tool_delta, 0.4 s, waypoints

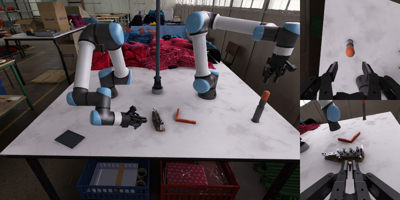R -52 596 755, 83 38 41, 34 23 -91, 10. L 691 392 851, 0 100 0, -97 0 -23, 60. Camera 686, -1 52 85, 100 1 0

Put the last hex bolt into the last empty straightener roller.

R525507568501520473498 L500500500
